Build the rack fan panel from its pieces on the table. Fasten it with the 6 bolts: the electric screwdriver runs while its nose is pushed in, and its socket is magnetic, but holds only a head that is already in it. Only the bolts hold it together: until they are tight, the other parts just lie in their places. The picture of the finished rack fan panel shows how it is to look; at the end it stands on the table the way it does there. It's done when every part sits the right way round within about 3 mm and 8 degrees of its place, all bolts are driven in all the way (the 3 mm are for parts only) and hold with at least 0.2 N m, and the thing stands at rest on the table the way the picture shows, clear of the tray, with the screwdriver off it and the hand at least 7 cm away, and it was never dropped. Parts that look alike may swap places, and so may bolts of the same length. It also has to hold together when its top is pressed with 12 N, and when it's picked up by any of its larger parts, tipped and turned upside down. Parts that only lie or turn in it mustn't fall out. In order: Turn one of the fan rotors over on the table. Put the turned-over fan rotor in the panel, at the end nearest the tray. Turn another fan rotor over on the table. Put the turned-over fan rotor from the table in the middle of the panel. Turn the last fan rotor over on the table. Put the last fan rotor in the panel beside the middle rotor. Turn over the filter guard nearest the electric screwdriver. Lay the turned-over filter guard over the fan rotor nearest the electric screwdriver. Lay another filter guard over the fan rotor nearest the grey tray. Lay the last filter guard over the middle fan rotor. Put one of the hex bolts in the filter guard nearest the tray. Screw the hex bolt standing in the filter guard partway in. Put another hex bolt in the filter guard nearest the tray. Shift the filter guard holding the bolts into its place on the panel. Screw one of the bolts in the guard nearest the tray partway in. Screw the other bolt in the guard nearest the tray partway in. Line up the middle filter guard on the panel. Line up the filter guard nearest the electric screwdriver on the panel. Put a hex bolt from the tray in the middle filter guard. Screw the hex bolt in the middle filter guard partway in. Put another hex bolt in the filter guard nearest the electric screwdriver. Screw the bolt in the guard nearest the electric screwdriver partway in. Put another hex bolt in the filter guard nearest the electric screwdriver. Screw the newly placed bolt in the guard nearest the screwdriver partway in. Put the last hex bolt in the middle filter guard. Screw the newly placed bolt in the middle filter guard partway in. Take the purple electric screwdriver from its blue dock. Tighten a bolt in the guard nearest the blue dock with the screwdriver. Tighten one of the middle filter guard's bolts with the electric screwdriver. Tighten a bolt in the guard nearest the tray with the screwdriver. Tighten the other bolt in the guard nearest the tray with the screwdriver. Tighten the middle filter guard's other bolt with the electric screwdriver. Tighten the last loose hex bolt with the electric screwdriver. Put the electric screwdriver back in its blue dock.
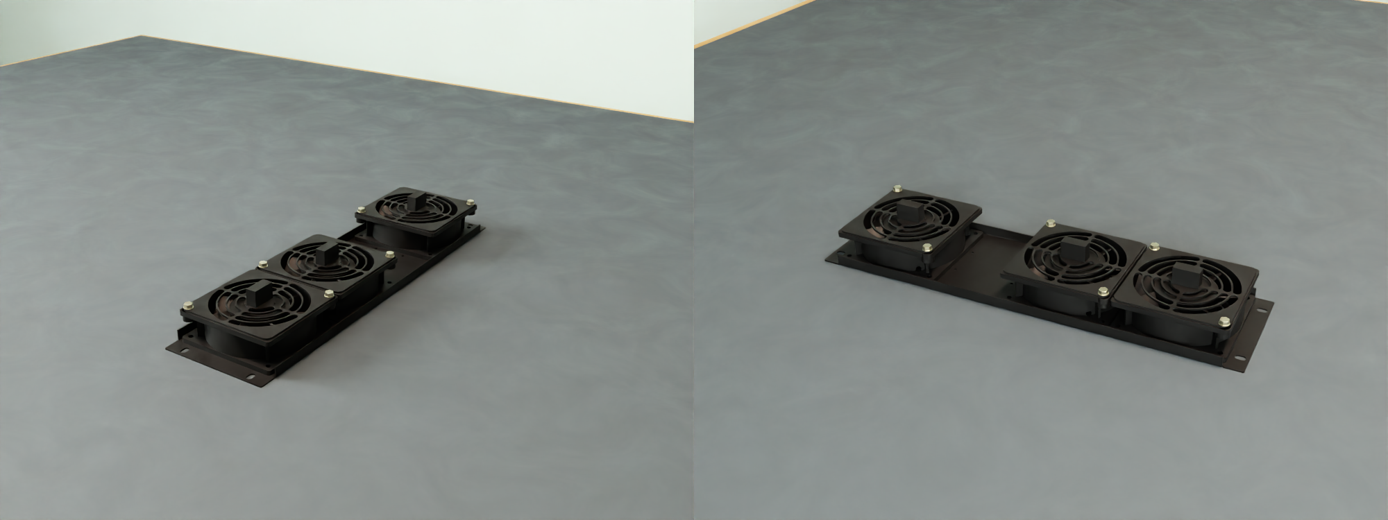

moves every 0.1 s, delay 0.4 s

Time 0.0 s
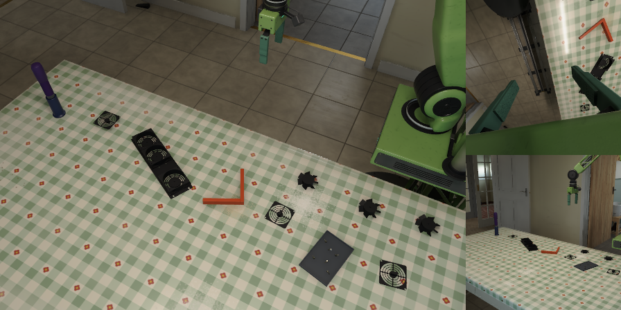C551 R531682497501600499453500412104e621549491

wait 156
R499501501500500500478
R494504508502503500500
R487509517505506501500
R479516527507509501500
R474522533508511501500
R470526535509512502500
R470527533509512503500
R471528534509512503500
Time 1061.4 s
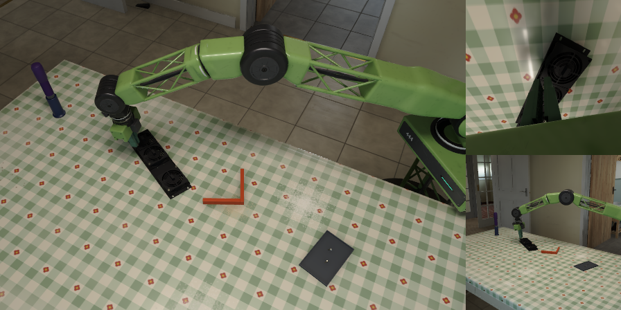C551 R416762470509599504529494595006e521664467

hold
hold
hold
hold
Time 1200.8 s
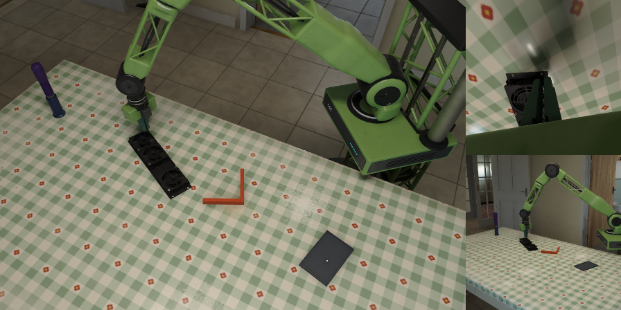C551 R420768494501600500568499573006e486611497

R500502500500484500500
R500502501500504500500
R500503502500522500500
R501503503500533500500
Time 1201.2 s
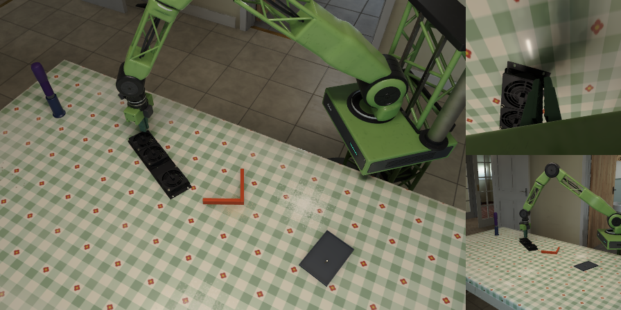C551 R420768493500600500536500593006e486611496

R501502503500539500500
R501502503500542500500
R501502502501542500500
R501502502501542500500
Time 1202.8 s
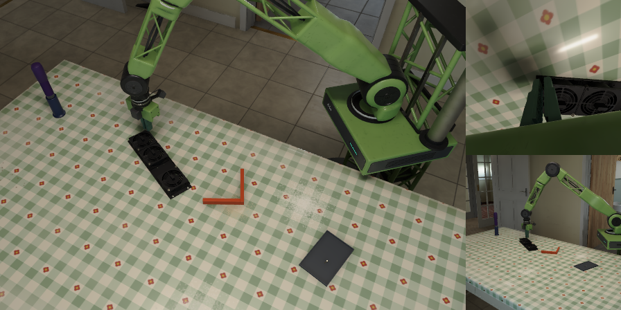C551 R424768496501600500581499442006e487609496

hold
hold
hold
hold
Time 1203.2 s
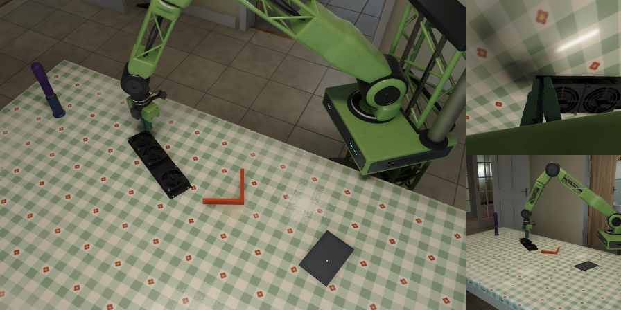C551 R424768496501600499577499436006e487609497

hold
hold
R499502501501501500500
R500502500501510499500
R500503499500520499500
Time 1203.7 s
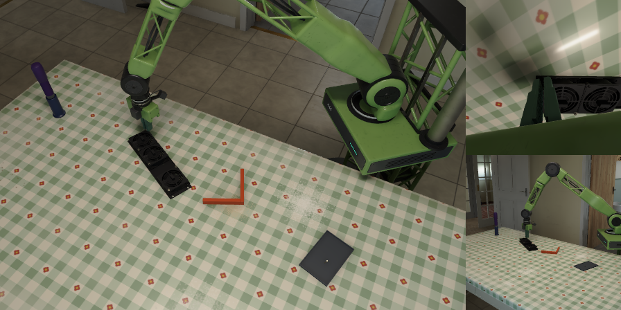C551 R424768496501600499577499436006e487609497

R500502499500530500500
R500502498501537500500
R500502498501540500500
R500502497500541500500
R500502497499541500500
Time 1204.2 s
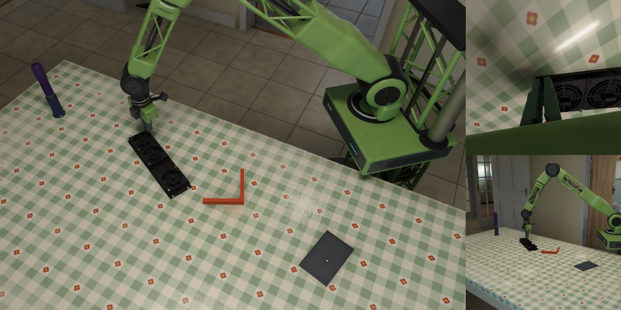C551 R424768495501600499563499422006e487609496

R500502498499541499500
R500502498500541499500
R500501498500541500500
R500501498500541500500
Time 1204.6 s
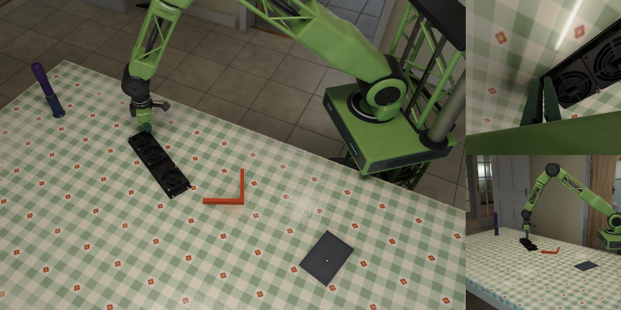C551 R425768494501600500510500400006e487609495

R500501498499541499500
R499501498500541499500
R499501498500541500500
R499501498499541500500
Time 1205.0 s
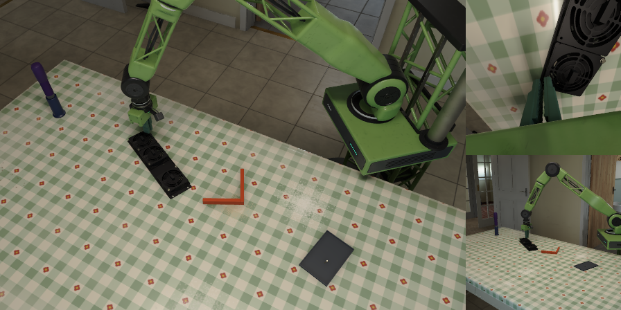C551 R425768492500600499452499412006e487609495

R499501499499541500500
R498501499500542499500
R498501499499542499500
R497500500499542500500
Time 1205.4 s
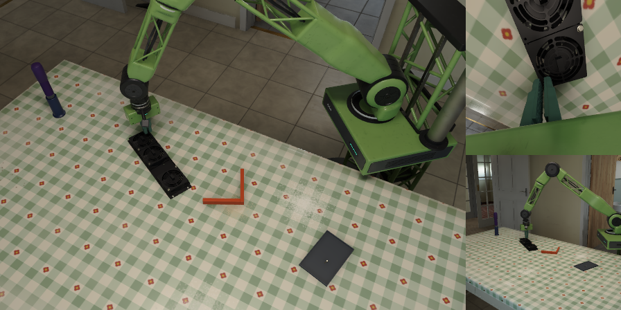C551 R424769491500600500410500456006e487610494

R497501500500542500500
R496501500500542500500
R496501501500542501500
R497501502500542501500
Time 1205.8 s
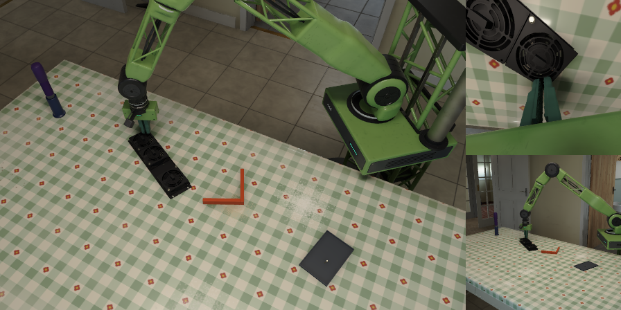C551 R423768490500600499401500516006e486610494

R497501502500541500500
R498501502500536500500
R498501501500529501500
R498501501500517501500
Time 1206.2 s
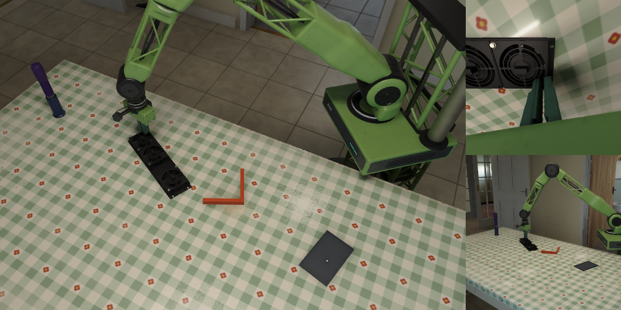C551 R421769491500600500430500571006e486611494

hold
R499501500500501500500
hold
hold
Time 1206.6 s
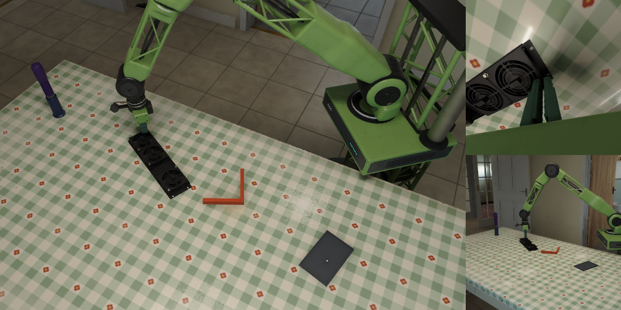C551 R420769492500600500471500596006e486611495

hold
hold
hold
hold
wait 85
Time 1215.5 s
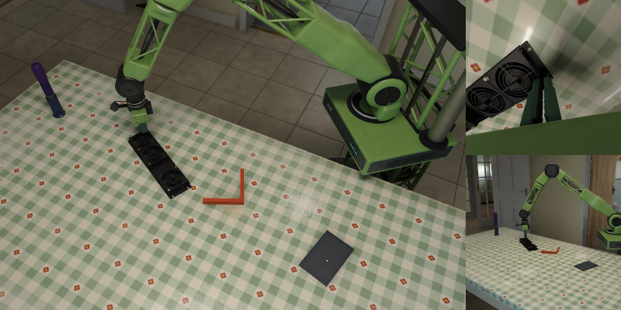C551 R420769492500600500474500597006e486611495

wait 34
R499500499
hold
hold
R500500500
hold
hold
hold
hold
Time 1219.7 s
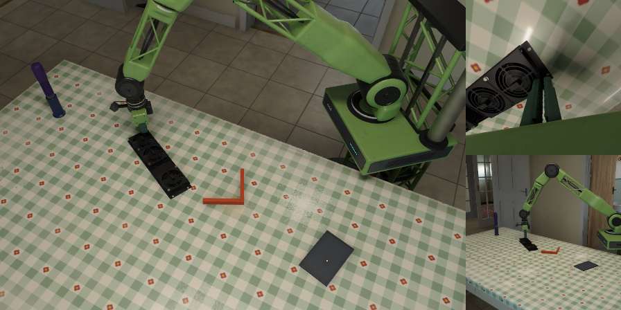C551 R420769491500600501474500597006e486611495

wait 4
R500500500499500500515
R500500500499500500504
hold
hold
hold
R500499500
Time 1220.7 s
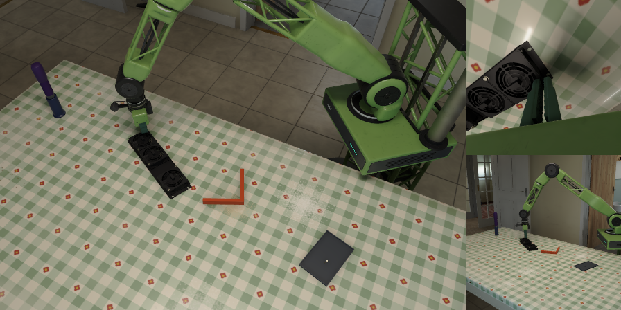C551 R420769491500600500474500596009e486611495

R500498500
R500497499
R500496499500500500510
R500496500
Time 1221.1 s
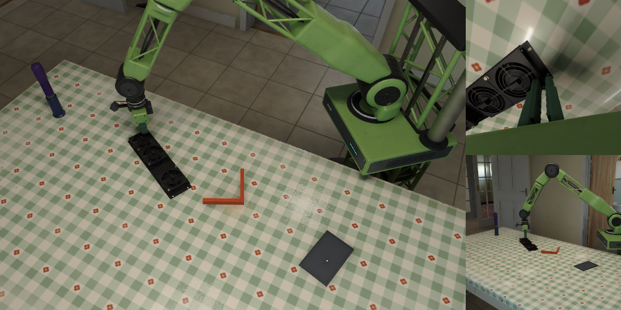C551 R420769491500600500474500596010e486611495

R500496500500494500500
R500497500500484500500
R501497499500473500500
R502498499500465500500
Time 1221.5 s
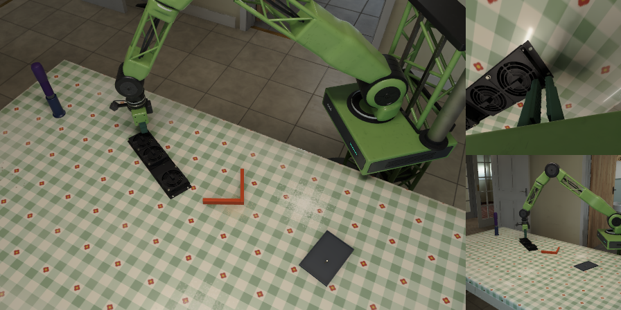C551 R420767491500600500474500596016e486610495

R502499498500461500500
R502499499500460500500
R503500499500459500500
R503500499500459500500
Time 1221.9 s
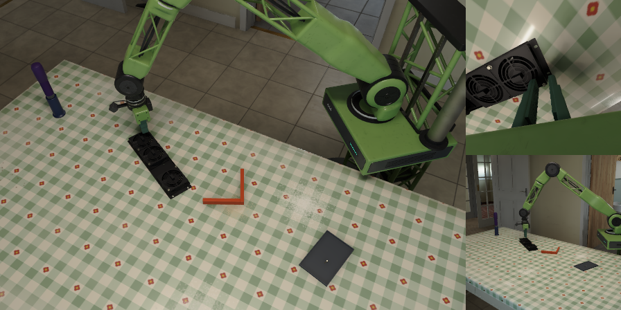C551 R420766491500600499453500588020e487609495

R502501499500460500500
R502500500500460500500
R502500500499459500500
R502500501499459500500
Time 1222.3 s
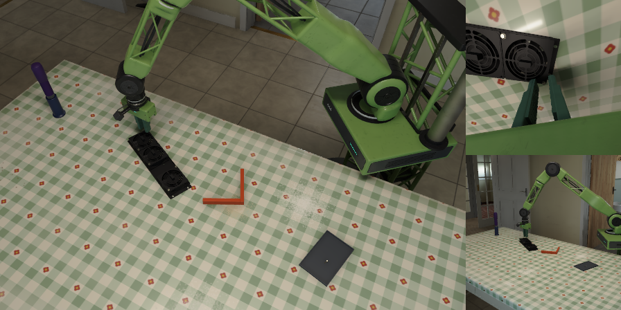C551 R422765490500600499411500547020e488609494

R502500502500460500500
R501500502500460500500
R501499501500459500500
R501500502500459500500
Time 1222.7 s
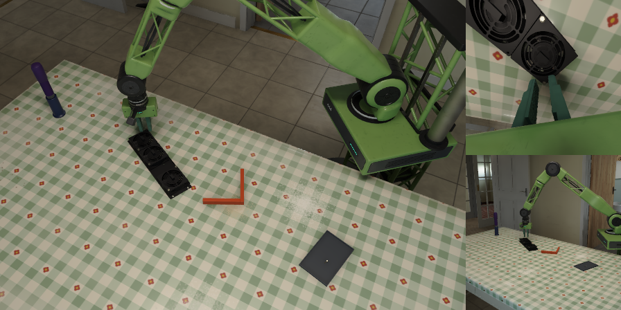C551 R424765491500600499401500488020e488608494

R501500501500460500500
R500500502500460500500
R500499502500459500500
R500500502500459500500
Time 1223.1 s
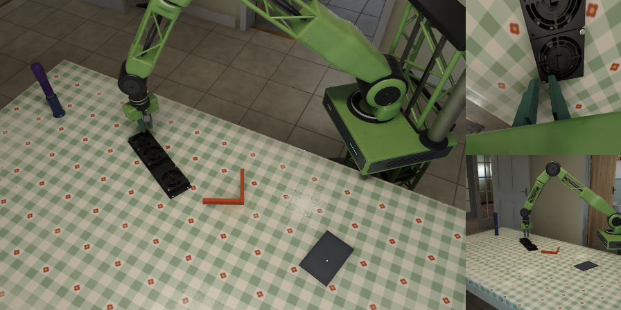C551 R424765492501600499426500433020e488608495

R500500502500460500500
R499500501500460500500
R499500501500460500500
R499500501500459500500
